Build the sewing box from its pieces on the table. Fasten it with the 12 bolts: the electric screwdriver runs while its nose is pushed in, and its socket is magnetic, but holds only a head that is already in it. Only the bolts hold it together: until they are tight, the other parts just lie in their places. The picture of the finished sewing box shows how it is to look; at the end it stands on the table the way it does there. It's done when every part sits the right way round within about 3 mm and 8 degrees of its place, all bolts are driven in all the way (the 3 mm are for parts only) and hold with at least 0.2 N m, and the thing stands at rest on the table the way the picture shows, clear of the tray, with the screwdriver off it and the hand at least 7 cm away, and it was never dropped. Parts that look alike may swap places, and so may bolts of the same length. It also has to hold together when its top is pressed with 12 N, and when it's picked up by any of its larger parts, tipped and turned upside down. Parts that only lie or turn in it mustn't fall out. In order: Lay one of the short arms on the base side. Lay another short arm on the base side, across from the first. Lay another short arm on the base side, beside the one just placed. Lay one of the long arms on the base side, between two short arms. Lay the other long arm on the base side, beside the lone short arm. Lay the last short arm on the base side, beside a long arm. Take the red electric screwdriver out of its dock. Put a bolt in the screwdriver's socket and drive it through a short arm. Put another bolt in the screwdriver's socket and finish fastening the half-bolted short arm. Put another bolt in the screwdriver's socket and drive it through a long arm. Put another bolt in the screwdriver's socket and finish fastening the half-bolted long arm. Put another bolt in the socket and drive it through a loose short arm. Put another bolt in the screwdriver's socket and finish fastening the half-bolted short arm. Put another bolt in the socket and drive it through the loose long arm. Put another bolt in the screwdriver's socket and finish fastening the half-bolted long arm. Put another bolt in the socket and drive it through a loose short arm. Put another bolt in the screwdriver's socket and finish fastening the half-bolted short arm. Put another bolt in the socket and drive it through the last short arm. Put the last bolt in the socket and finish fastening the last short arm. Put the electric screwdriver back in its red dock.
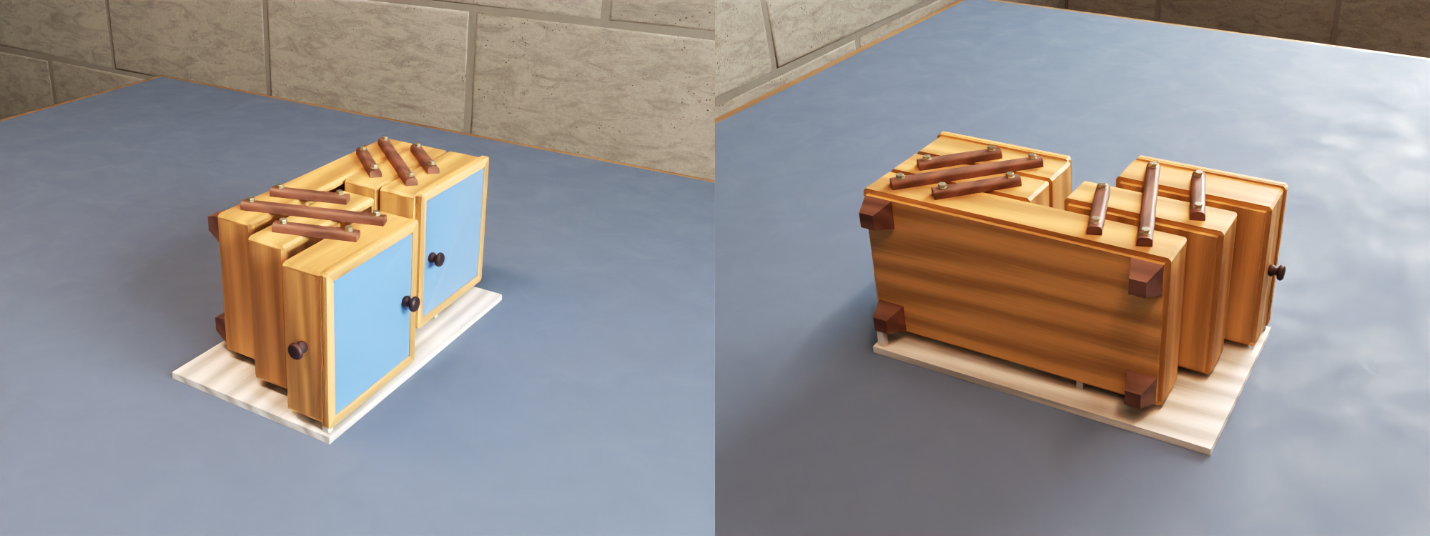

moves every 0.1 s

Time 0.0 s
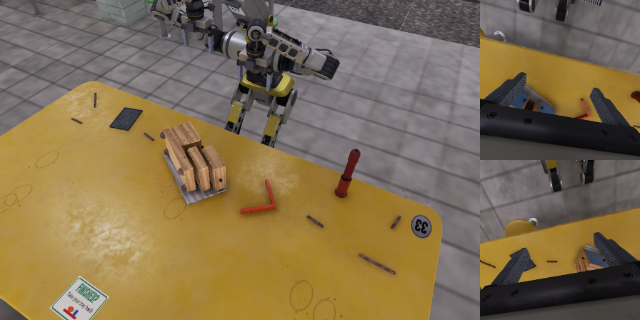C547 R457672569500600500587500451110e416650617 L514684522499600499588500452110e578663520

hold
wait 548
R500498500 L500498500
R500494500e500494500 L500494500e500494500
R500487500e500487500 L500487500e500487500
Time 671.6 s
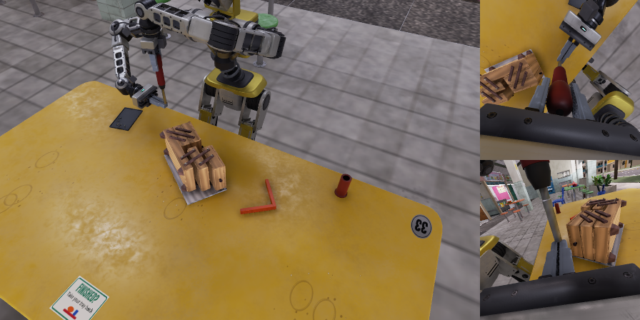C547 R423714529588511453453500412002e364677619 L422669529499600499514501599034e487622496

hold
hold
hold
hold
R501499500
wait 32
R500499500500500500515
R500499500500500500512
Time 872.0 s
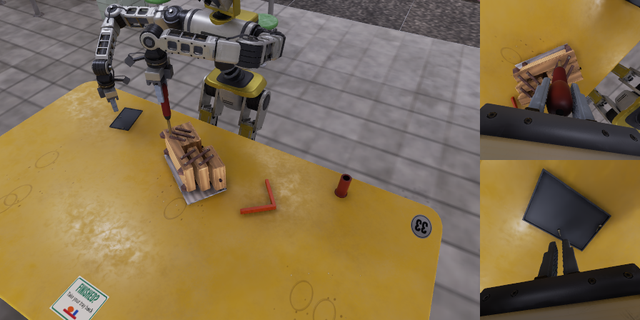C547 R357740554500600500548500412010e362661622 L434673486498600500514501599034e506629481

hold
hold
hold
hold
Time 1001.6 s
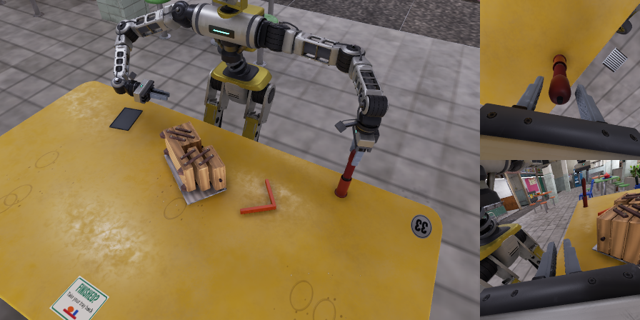C547 R423713543597511478478500403014e370679622 L597702444497600500514500599055e598653516

L500469500
L500470500
L500474500
L500481500
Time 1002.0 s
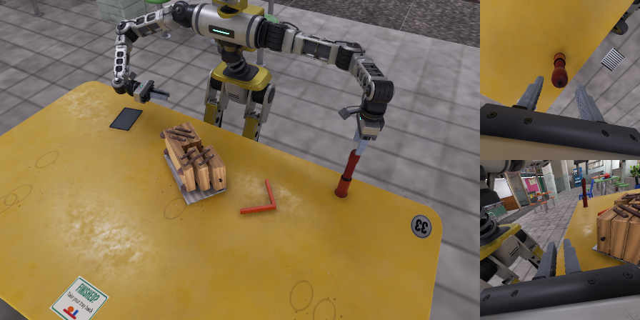C547 R423713543597511478478500403014e370679622 L597690444497600500514500599055e597651515

L500488500
L500495500
hold
hold
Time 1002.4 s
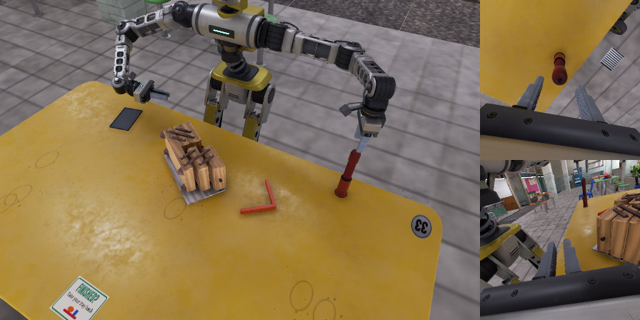C547 R423713543597511478478500403014e370679622 L597688444497600500514500599055e597650514

hold
hold
hold
hold
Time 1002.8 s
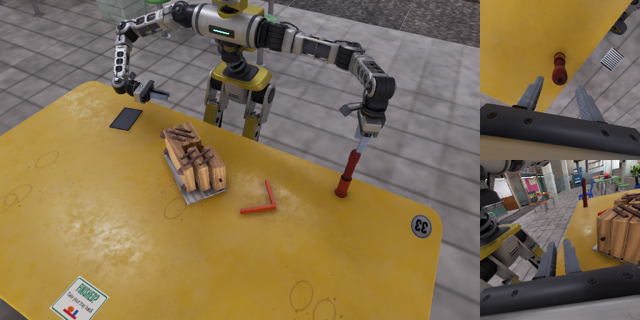C547 R423713543597511478478500403014e370679622 L597688444497600500514500599055e597650514

hold
hold
hold
hold
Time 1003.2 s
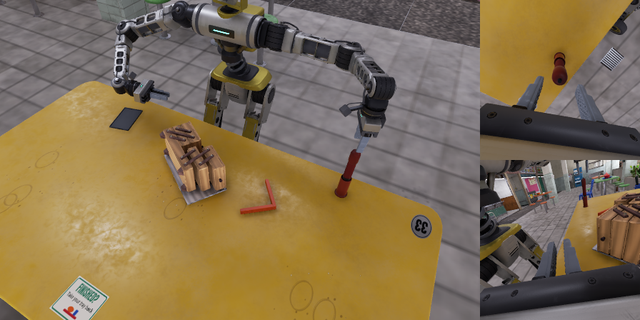C547 R423713543597511478478500403014e370679622 L597688444497600500514500599055e597650514

done
